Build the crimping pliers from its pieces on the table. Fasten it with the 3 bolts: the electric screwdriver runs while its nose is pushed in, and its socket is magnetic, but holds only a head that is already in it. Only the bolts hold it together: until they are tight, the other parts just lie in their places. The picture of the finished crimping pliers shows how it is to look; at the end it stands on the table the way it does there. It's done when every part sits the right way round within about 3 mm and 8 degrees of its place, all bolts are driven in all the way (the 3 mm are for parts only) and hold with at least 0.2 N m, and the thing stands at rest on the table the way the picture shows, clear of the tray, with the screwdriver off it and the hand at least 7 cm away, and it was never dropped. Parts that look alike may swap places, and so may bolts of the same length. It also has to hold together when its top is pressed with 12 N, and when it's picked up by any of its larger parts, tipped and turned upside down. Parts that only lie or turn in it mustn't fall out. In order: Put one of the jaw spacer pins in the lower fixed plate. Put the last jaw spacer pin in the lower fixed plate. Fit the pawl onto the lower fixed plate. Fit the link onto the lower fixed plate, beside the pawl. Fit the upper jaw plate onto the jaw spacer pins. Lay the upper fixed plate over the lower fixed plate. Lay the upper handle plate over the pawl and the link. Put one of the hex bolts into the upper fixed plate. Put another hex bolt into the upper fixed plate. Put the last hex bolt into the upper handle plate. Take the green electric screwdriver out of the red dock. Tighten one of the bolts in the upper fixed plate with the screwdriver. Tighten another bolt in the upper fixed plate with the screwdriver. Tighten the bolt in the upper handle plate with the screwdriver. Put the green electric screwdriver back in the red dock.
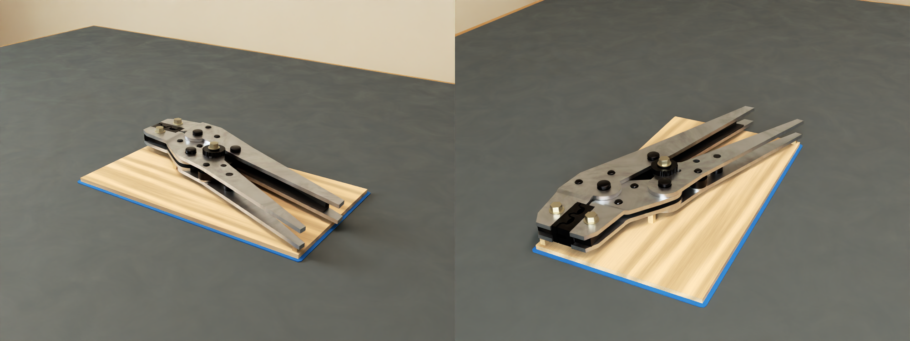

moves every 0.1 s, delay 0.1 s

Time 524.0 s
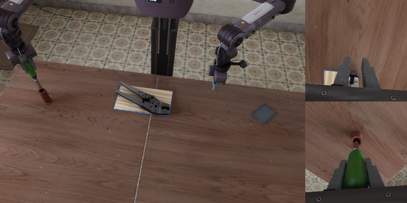C554 R360731459500600500420500440031e390649525 L576733437500600500489500401020e633647482

hold
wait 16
R504498502
R510498501
R519498500
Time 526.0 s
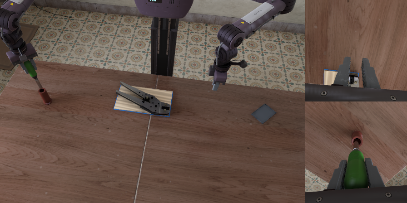C554 R362732459500600500420500440031e390649526 L576733437500600500489500401020e633648482

R530498498
R541499498e500498503
R551499499
R556499500
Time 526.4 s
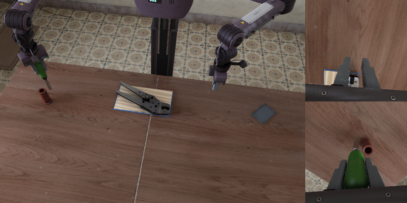C554 R379732457500600500420500440031e389649529 L576733437500600500489500401020e633648482

R556501500
R554502498 L501500501
R552501497e504495485
R553500498e505490482
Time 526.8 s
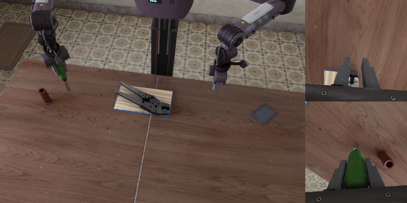C554 R402733456500600500420500440031e390649527 L576733437500600500489500401020e633648482

R555499500
R556499500e509491476
R555498499
R555496498e515485469
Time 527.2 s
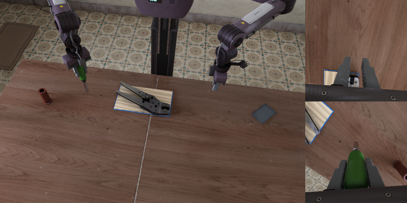C554 R427733455500600500420500440031e393645518 L577733437500600500489500401020e633648482

R554497499
R552498499e520490467
R553501499
R554499498
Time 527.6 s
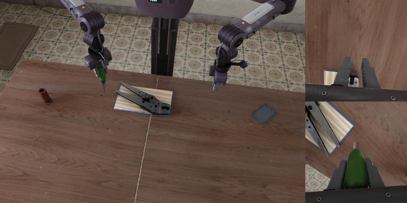C554 R450733454499600500420500440031e401640503 L577733437500600500489500401020e633648482

R556499499e531494463
R556499499e538487464
R554500499
R553502498e540498470
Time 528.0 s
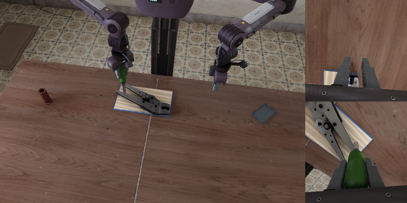C554 R475733453499600500420500440031e417637488 L577733437500600500489500401020e633648482

R553504497
R552505496
R550506496
R549506496e546507481
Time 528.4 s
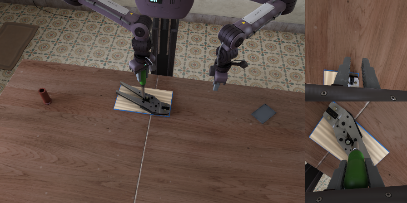C554 R499736450499600501420500440031e436639476 L577733437499600500489500401020e633648482

R548506497
R544507498
R537509499
R526511500
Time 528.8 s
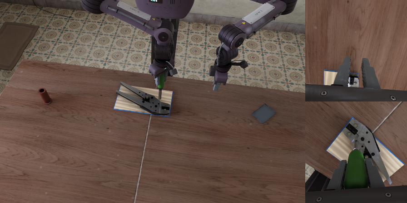C554 R519740449499600500420500440031e454643470 L577733437499600500489500401020e633648482

R514513501e518508497
R505512501
R501507501
R500503502
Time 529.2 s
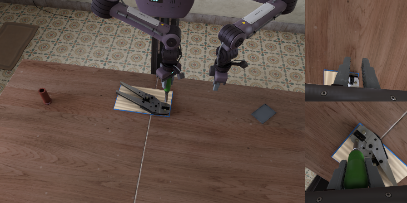C554 R523746449500600500420500440031e459646469 L577733437499600500489500401020e633647482

hold
hold
hold
hold
hold
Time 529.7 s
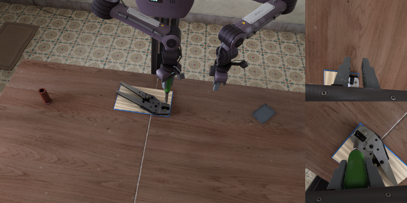C554 R523746449500600500420500440031e459646469 L577733437499600500489500401020e633647482

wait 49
R499499501
hold
R500500501
R500501500
R499502499
R499503499
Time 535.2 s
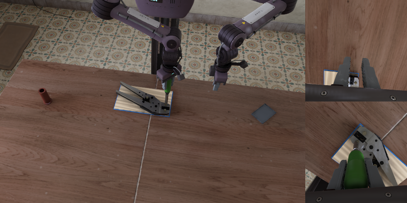C554 R523747448500600500420500440031e460647469 L577733437499600500489500401020e633647482

R499503500
R498502500
R498501500
R499501501
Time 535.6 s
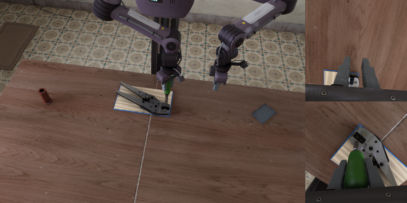C554 R523749447500600500420500440031e460648469 L577733437499600500489500401020e633647482

hold
hold
R499498501
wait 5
R499499501
R499502501
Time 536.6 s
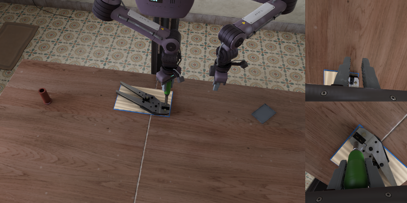C554 R523749447500600500420500440031e460648469 L577733437499600500489500401020e633647482

R499504501
R499506501
R499507501
hold
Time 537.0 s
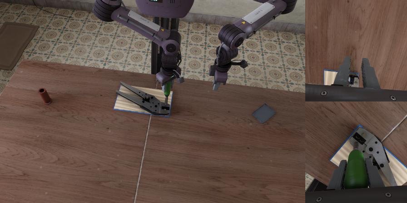C554 R523751447499600500420500440031e460649469 L577733437499600500489500401020e633647482

R499505502
R500506503
hold
hold
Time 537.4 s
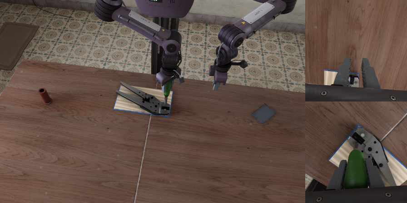C554 R523751447498600500420499440031e461649469 L577733437499600500488500401020e633647482

R500507501
hold
R499503501
R499505502
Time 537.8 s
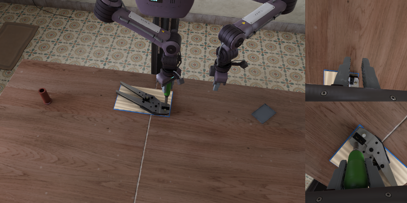C554 R523752447499600501420500440031e461650469 L577733437499600500489500401020e633647482

R499506501
hold
R499506501
hold
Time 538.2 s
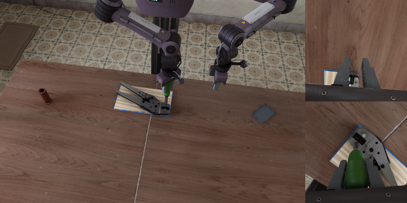C554 R523752447499600501420500440031e461650469 L577733437499600500489500401020e633647482

R499506501
R499506501
hold
R499507501
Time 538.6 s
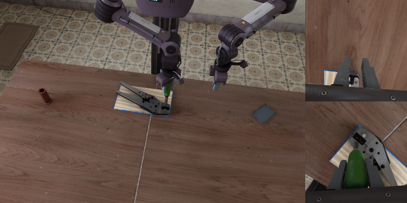C554 R523753447499600501420500440031e461651469 L577733437499600500489500401020e633647482

hold
hold
hold
hold
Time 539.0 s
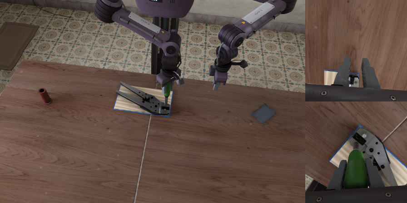C554 R523753447499600501420500440031e461651469 L577733437499600500489500401020e633647482

hold
R499506501
hold
R499506501
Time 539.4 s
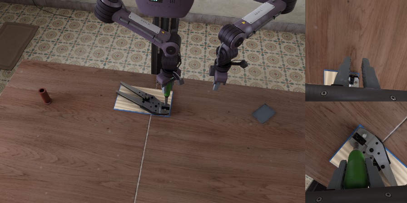C554 R523753447499600501420500440031e461651469 L577733437499600500489500401020e633647482

R499506501
hold
R499506501
R499507501
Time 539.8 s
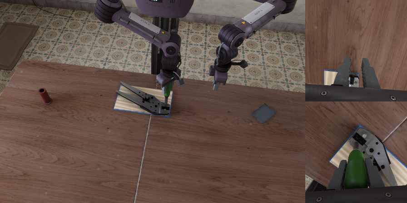C554 R523753447499600501420500440031e461651469 L577733437499600500489500401020e633647482

hold
R499506501
hold
hold
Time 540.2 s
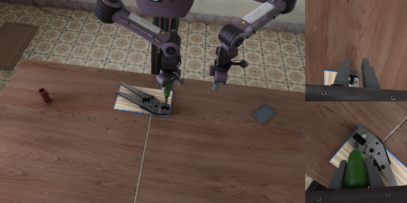C554 R523753447499600501420500440031e461651469 L577733437499600500489500401020e633647482

hold
R499506501
hold
hold
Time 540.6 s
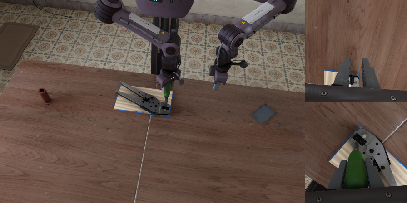C554 R523754447500600500421500439030e461651469 L577733437499600500489500401020e633647482

R499506501
hold
hold
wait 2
Re482587508
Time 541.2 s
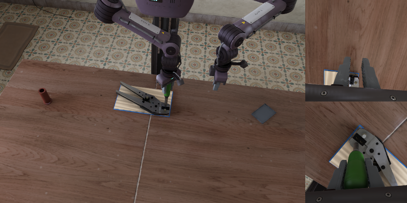C554 R523754447499600501420500440030e461651469 L577733437499600500489500401020e633647482

Le499501499
hold
hold
hold
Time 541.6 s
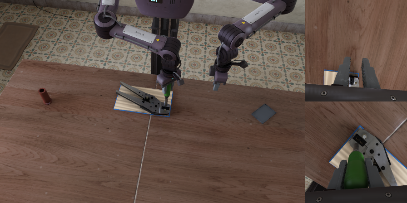C554 R523754447500600500420500440030e456672471 L577733437500600500489500401020e633647482

hold
hold
hold
R501503502500500502500
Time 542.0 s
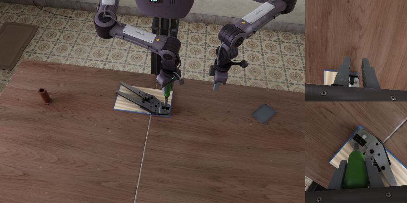C554 R523754447500600500420500440030e456672471 L577733437499600500489500401020e633647482

R503500502499501503500e513492497
R502497502
R500495501499500501500e504489498
R499493501
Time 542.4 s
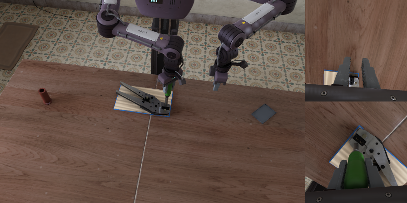C554 R524753447497600499420497440030e459668470 L577733437499600500489500401020e633648482

R498488499e502486498
R496483494499500500500e501480498
R494484487499500499500e500478498
R494493485500500498500e501482499
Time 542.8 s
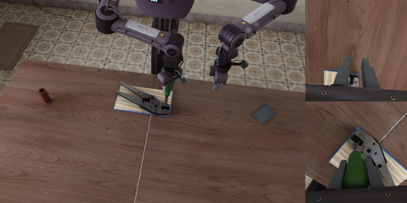C554 R523748444498600499420498440030e458661469 L577732437499600499489499401020e633647482

R493498483501500498500e502487499 Le498503498
R495500487e503490499
R497501494 Le499504499
R499498498
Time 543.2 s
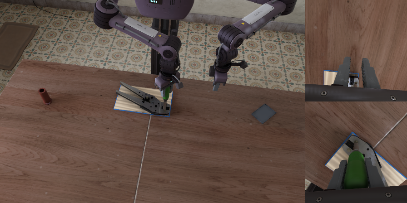C554 R521748438499600500420500440030e459657469 L577733437499600500489500401020e633648482

hold
hold
hold
hold
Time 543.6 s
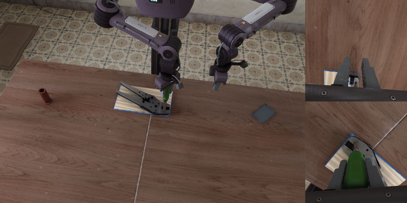C554 R521748438499600500420500440030e459656469 L577733437499600500489500401020e633647482

hold
hold
hold
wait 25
R499500501
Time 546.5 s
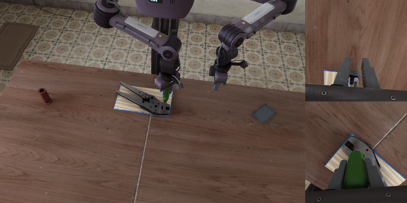C554 R521748438499600500420500440030e459656469 L577733437499600500489500401020e633647482

R500501501499500499500e502497500
R500501502 Le498500498
R499500503499500499500e501495500
R499500503499500499500 Le498503498
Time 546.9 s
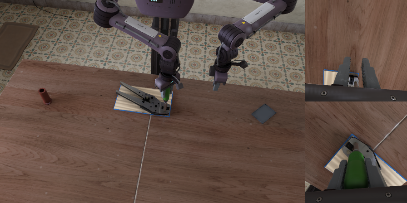C554 R522749438501600499420500440030e459655469 L577732437499600500489500401020e633646482

R499500502e502497500
Le499504498
hold
hold
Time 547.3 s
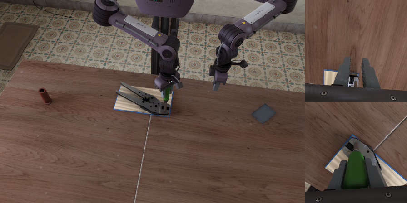C554 R522750438501600498420500440030e458655469 L577733437500600500489500401020e633648482

hold
hold
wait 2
R499499501
R499502501
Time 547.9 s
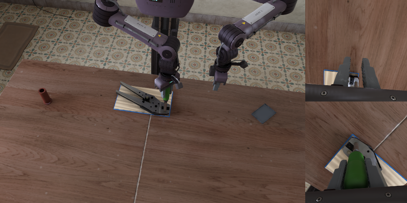C554 R522750438501600498420500440030e458655469 L577733437499600500489500401020e633647482

R499505501
R499507501
R499506501
R499505501
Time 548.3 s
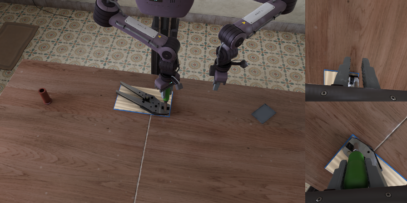C554 R522752438501600498420500440030e459656469 L577733437499600500489500401020e633647482

R499504501
R499505502
R499505502
hold
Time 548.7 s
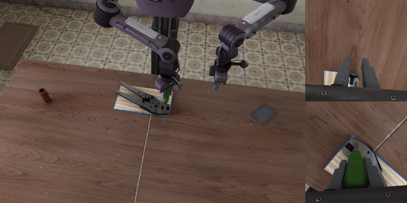C554 R522752438501600499420500440030e459656469 L577733437499600500489500401020e633647482

R499505501
R499506501
hold
R499506502
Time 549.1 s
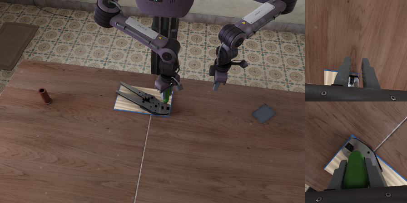C554 R522752438501600499420500440030e460656469 L577733437499600500489500401020e633647482

R499507501
hold
hold
hold
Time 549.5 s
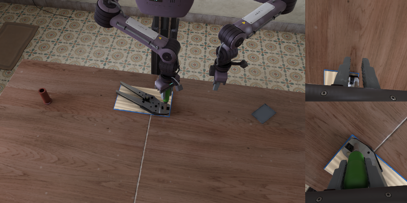C554 R522753438501600499420500440030e460656469 L577733437499600500489500401020e633647481

R499507502
hold
hold
hold
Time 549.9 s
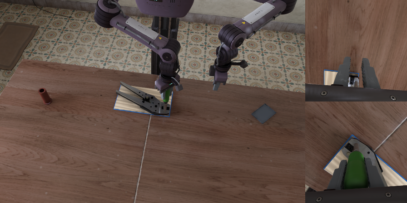C554 R522753438501600499420500440030e460657469 L577733437499600500489500401020e633647481

R499507501
hold
hold
hold
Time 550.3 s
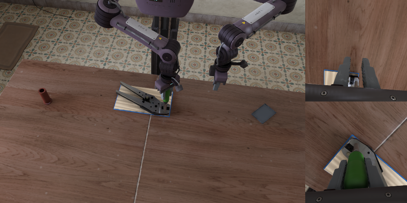C554 R522753438501600499420500440030e460657469 L577733437499600500489500401020e633647481

hold
hold
R499507502
hold
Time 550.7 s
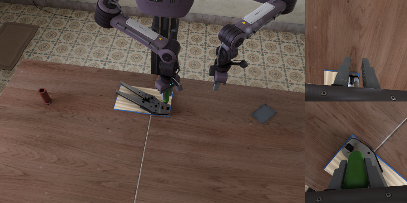C554 R522753438501600499420500440030e460657469 L577733437499600500489500401020e633647481

hold
hold
hold
R499506501
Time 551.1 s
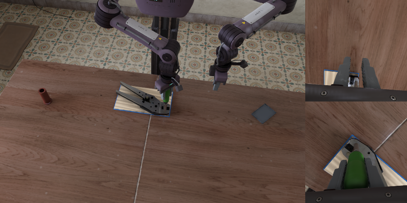C554 R522754438501600499420500440030e460657469 L577733437499600500489500401020e633647482

hold
R499506501
hold
hold
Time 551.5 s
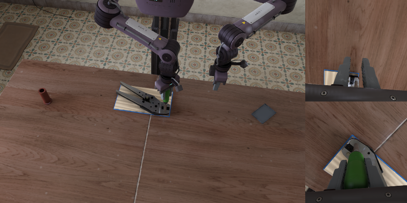C554 R522754438501600499420500440030e460657469 L577733437499600500489500401020e633647482

R499507501
hold
hold
hold
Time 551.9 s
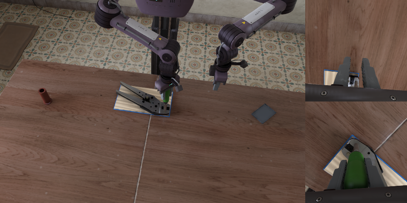C554 R522754438501600499420500440030e460657469 L577733437499600500489500401020e633647481

hold
hold
hold
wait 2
Re491572512
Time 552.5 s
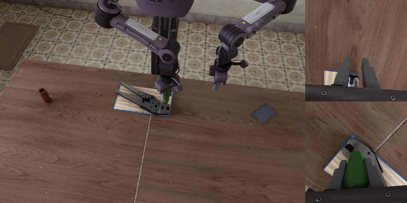C554 R522754438500600498420499440030e460657469 L577733437499600500489500401020e633647481

hold
hold
R496507501
hold
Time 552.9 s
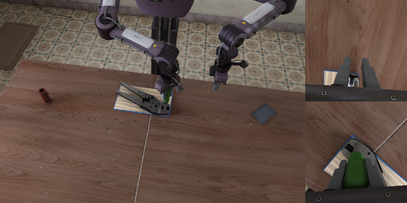C554 R522754438501600498420500440030e457674472 L577733437499600500489500401020e633647482

hold
hold
R499506502
R501503502500500502500e506496498
